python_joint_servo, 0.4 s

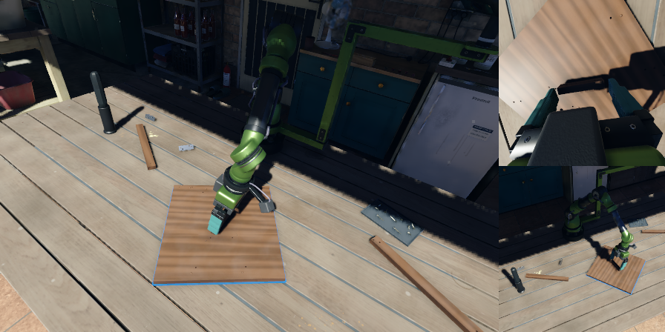R joints -36 37 -15 97 -22 60 93, 413 142 49, 3 -23 -97, -99 -14 0, 94. Camera 792 431 593, -67 -40 -62, -57 82 8
arm.servo_j([-0.634, 0.638, -0.253, 1.695, -0.383, 1.050, 1.628])
arm.gripper.move(0.094)

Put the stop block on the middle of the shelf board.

arm.servo_j([-0.372, 0.573, -0.097, 1.762, -0.112, 0.943, 1.365])
